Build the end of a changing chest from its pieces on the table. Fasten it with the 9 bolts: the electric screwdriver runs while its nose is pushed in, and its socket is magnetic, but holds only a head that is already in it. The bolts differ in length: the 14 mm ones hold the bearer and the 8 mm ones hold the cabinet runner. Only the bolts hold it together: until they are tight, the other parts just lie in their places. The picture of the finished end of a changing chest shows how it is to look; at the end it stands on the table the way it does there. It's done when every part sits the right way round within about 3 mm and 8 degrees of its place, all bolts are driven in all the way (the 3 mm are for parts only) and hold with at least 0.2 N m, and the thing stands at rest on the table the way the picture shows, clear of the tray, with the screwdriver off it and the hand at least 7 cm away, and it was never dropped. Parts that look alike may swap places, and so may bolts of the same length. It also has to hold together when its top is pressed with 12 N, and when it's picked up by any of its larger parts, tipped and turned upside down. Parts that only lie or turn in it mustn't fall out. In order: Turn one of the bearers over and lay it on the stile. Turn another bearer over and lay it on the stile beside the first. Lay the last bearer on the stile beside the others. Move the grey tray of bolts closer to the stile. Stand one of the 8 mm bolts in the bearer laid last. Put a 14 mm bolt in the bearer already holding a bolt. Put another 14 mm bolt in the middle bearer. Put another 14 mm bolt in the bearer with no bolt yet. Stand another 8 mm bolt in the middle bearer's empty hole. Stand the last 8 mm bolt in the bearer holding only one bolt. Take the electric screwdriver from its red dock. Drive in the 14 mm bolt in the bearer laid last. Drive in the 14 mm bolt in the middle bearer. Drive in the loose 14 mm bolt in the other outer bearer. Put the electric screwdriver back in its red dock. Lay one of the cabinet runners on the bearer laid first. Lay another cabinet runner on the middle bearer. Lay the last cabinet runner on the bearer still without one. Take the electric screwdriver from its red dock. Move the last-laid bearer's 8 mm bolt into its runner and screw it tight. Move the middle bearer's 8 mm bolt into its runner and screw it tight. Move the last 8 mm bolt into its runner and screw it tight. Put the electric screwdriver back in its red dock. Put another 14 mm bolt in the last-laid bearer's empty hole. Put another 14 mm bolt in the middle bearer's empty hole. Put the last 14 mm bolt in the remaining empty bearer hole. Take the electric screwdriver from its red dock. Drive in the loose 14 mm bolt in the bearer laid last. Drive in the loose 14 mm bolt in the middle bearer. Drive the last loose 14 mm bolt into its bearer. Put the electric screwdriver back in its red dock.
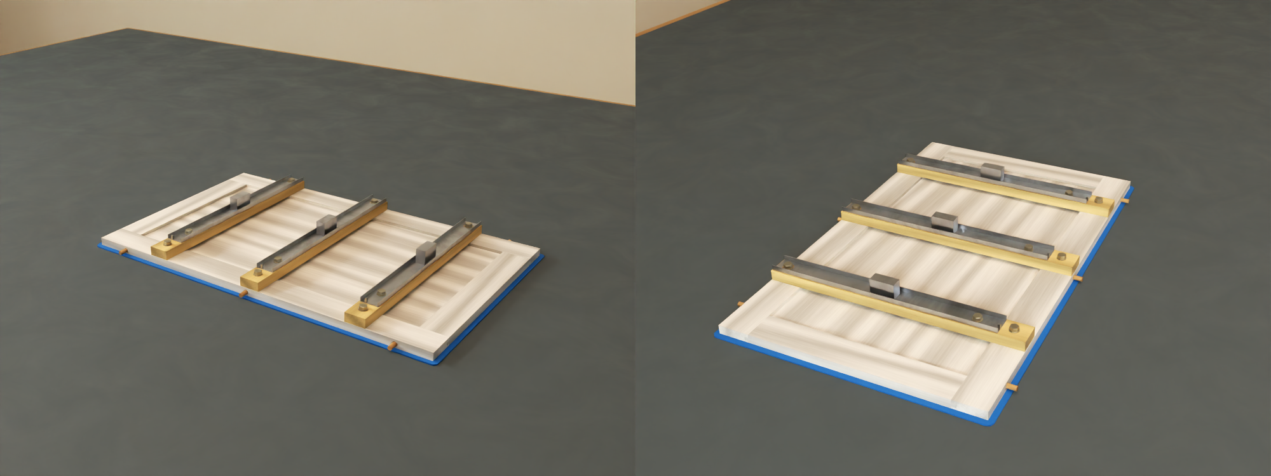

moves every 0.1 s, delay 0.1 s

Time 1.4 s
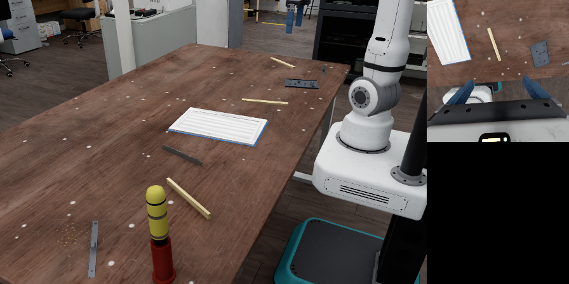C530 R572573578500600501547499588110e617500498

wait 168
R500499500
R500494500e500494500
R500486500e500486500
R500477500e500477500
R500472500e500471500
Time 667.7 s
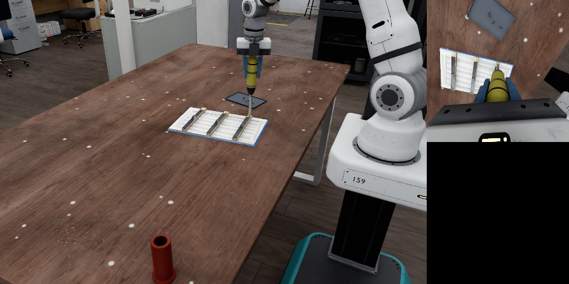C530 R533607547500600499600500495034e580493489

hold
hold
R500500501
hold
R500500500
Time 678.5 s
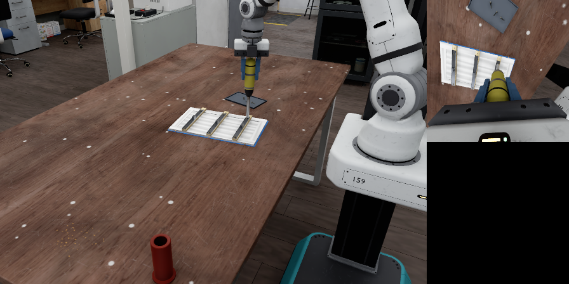C530 R530606542500600498600500495034e580492487

hold
hold
hold
hold
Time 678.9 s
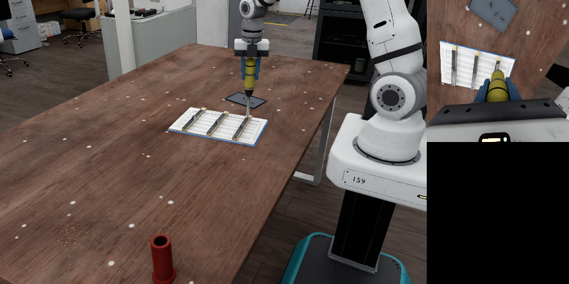C530 R530606542500600498600500495034e580492487

hold
hold
hold
hold
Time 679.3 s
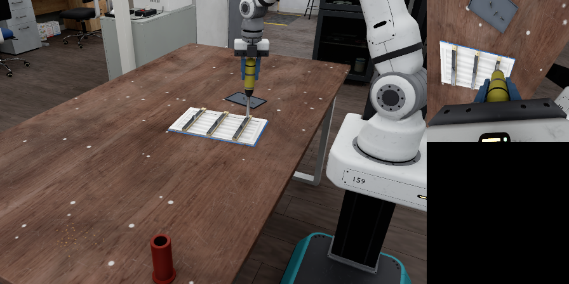C530 R530606542500600498600500495034e580492487

hold
hold
hold
hold
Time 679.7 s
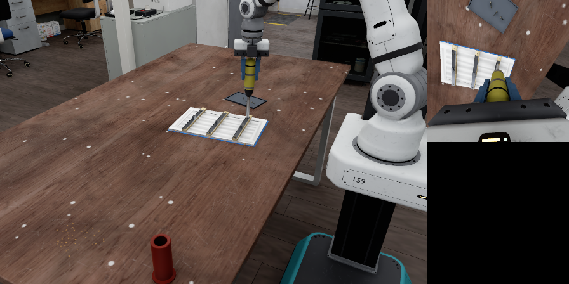C530 R530606542500600498600500495034e580492487

hold
hold
hold
hold
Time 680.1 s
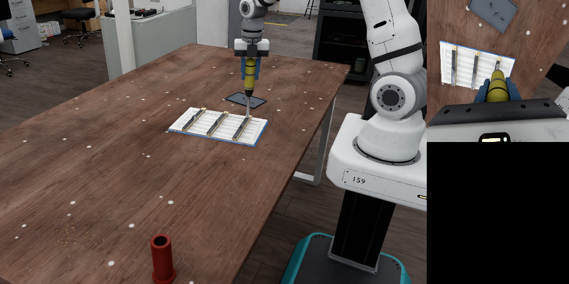C530 R530606542500600498600500495034e580492487

R502500502
R500501502
R497501500
R496501497
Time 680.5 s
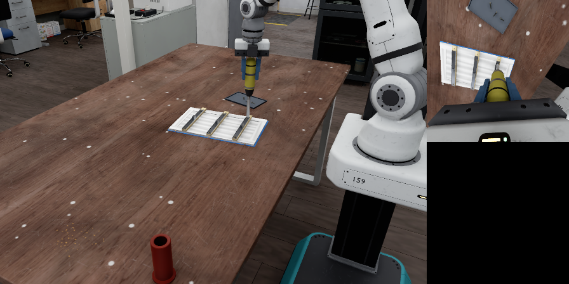C530 R531606542500600498600500495034e580492487

R499501495
R503500498
R505498501
R501499503
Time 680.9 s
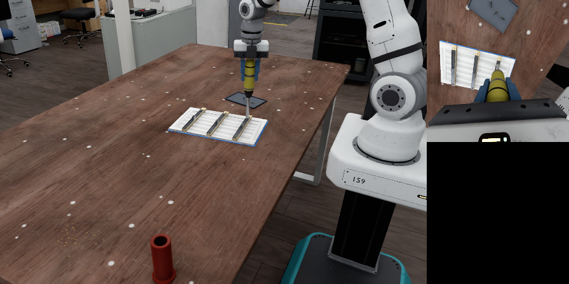C530 R530607541500600498600500495034e580492486

R497500503
R496501500
R498501496
R501501496
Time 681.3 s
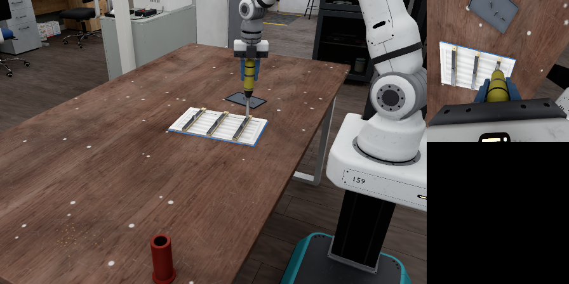C530 R530607542500600498600500495034e579492487

R502501499
hold
R501500501
hold
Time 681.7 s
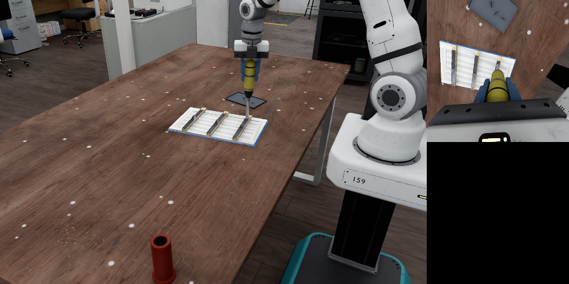C530 R530607541500600498600500495034e580492487

hold
hold
hold
hold
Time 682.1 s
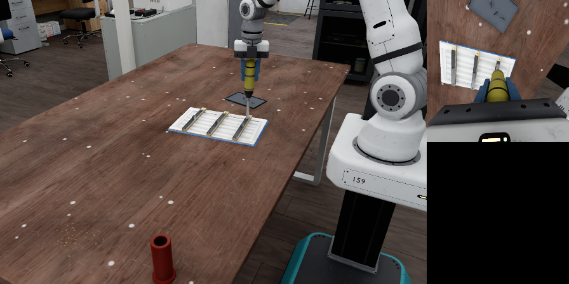C530 R530607541500600498600500495034e580492487

hold
hold
hold
hold
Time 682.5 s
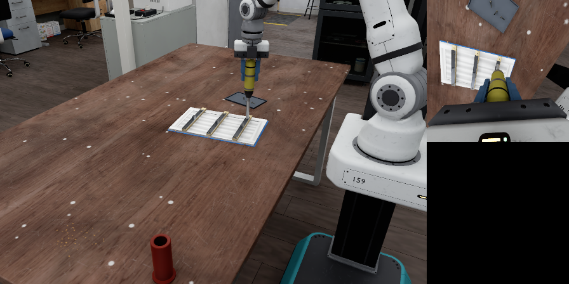C530 R530607541500600498600500495034e580492487

hold
hold
hold
hold
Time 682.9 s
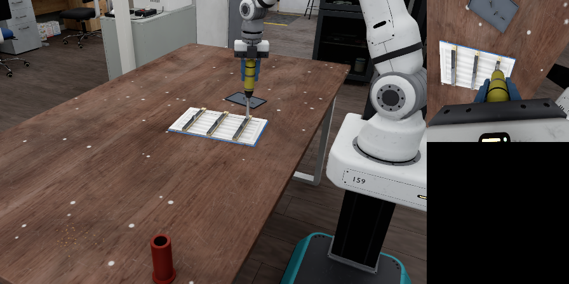C530 R530607541500600498600500495034e580492487

hold
hold
hold
hold
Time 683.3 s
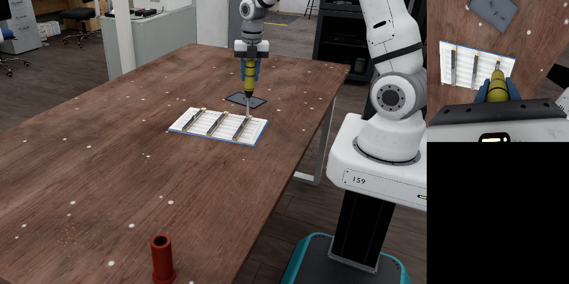C530 R530607541500600498600500495034e580492487

hold
hold
R502500501
R503500502500500500500
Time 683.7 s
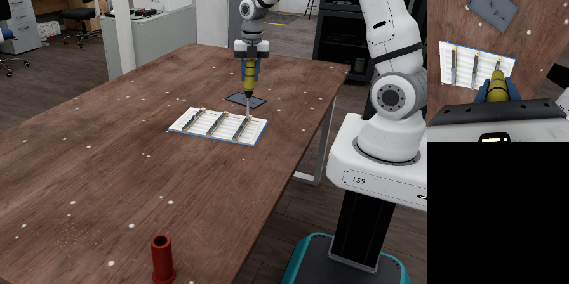C530 R530607541500600498600500495034e580492487

R500500502
R497500501
R497500498
R499500496
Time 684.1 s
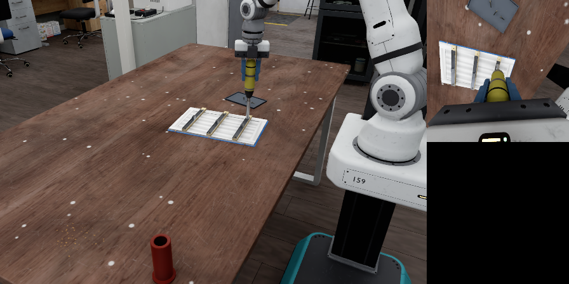C530 R530607542500600497600500495034e579493488

R502500497
R503500500
R501500503
R498501503
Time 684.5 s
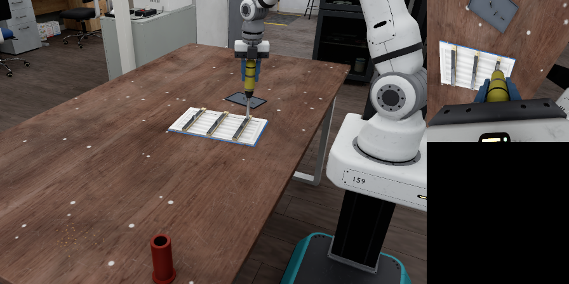C530 R531607541499600499600501495034e580492487

R497500500
R497500497
R499500497
R501500500
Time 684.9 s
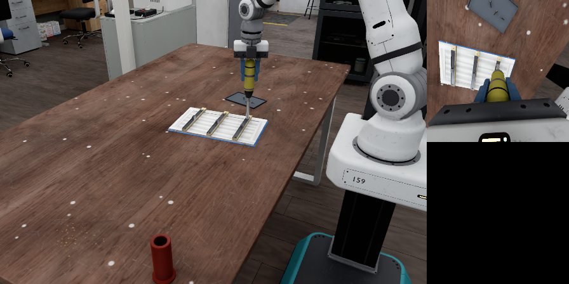C530 R530607542501600498600499495034e579492487

hold
hold
hold
hold
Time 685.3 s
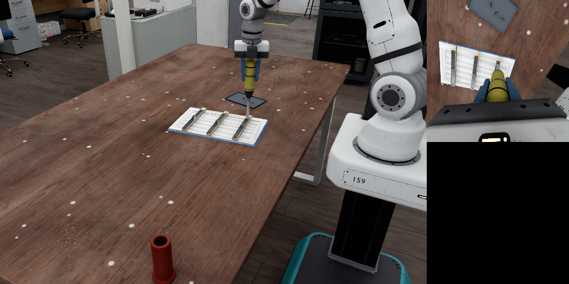C530 R530607542500600498600500495034e580492487

hold
hold
hold
hold
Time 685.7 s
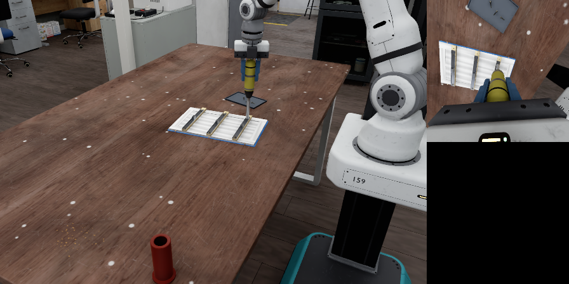C530 R530607542500600498600500495034e580492487

hold
hold
hold
hold
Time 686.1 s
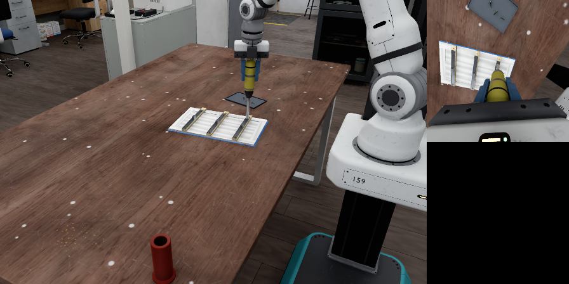C530 R530607542500600498600500495034e580492487

hold
hold
hold
hold
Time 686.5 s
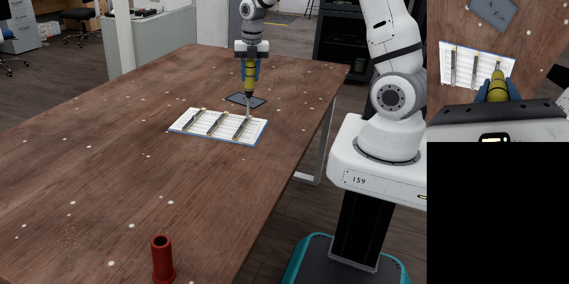C530 R530607542500600498600500495034e580492487

hold
hold
hold
hold
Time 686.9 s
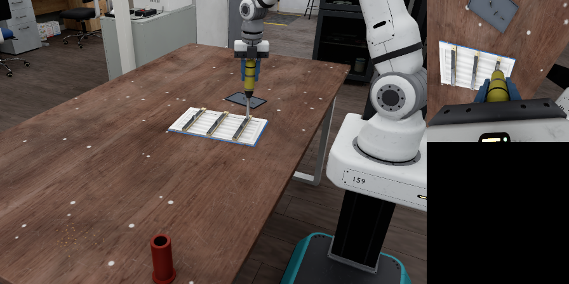C530 R530607542500600498600500495034e580492487

R500501500
R500502499
hold
R500503499
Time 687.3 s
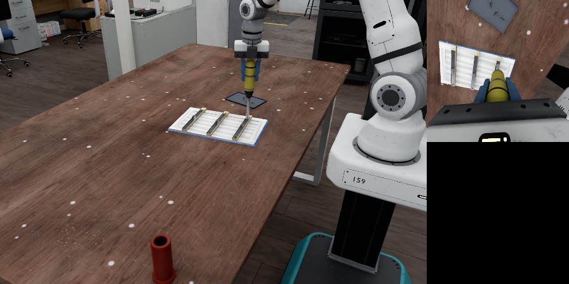C530 R530607542500600498600500495034e580492487

R500503500
R500504500
hold
hold
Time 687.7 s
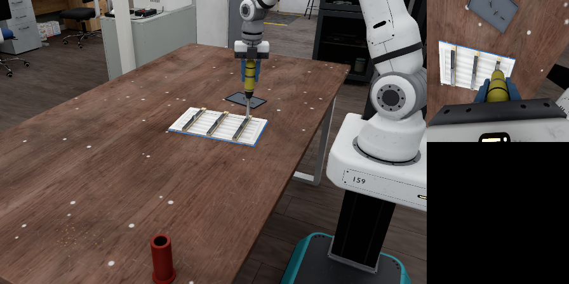C530 R530608542500600498600500495034e579492487

R500503499
hold
R500504499
hold
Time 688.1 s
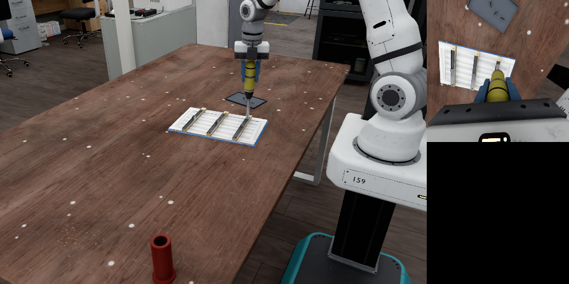C530 R531608541500600498600500495034e579492487

hold
hold
hold
hold
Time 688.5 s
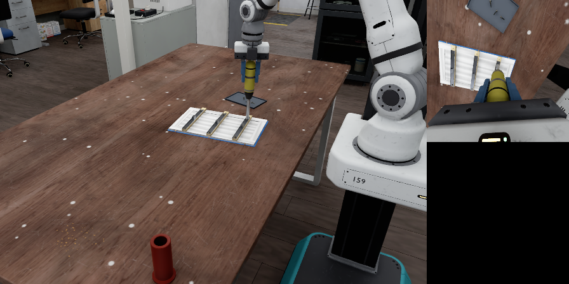C530 R531608541500600498600500495034e579492487

R500504499
hold
hold
hold
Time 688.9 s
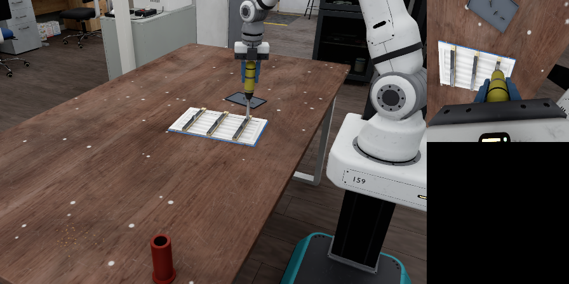C530 R531608541500600498600500495034e579492487

hold
hold
R500503500
hold
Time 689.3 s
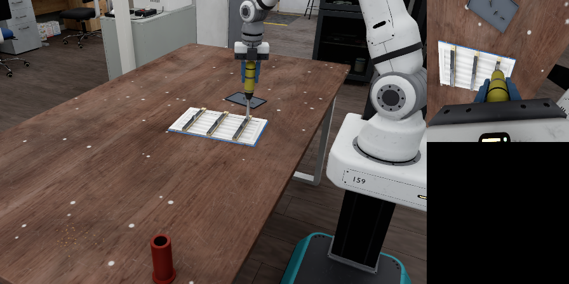C530 R531608541500600499600500495034e579492487

R500504500
hold
R499504500
R500504500
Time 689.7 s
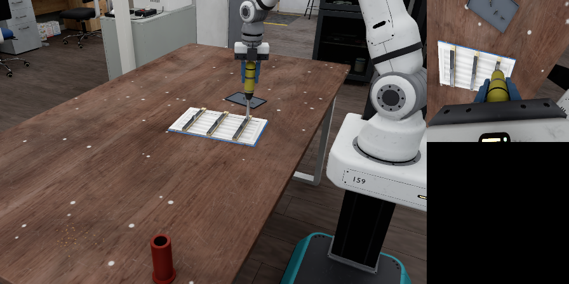C530 R531609541500600498600500495034e579493488

R500504500
hold
hold
hold
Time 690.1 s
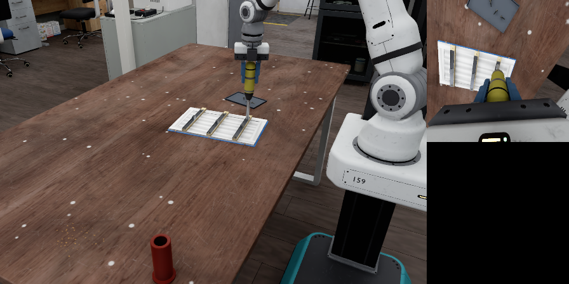C530 R530609542500600498600500495034e579493488

hold
hold
hold
hold
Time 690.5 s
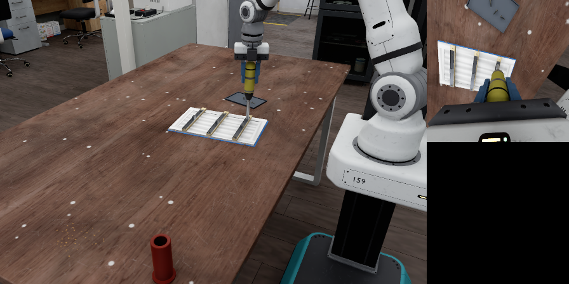C530 R530609542500600498600500495034e579493488

hold
hold
hold
hold
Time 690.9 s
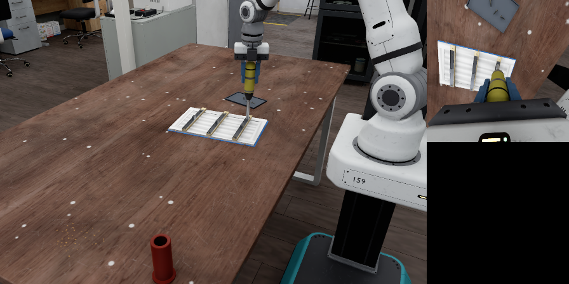C530 R530609542500600498600500495034e579493488

hold
hold
hold
hold
